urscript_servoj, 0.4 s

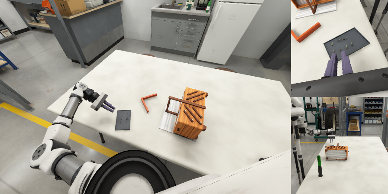R joints -61 68 86 75 62 103 103, 700 74 64, -41 -67 -62, -85 53 0, 12. Torso joints 636. Base. Head -16 49. Camera 245 -21 664, 63 -18 -76, -27 -96 0
servoj([-1.0572, 1.1949, 1.4949, 1.3012, 1.0771, 1.8005, 1.7967])
rq_move(227)
set_torso([0.636])
set_base([0.000, 0.000, 0.0000])
set_head([-0.2767, 0.8568])

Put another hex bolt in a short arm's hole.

servoj([-1.0488, 1.1745, 1.5103, 1.2681, 1.1014, 1.7908, 1.8337])
set_base([0.000, 0.000, -0.0004])
set_head([-0.2756, 0.8568])
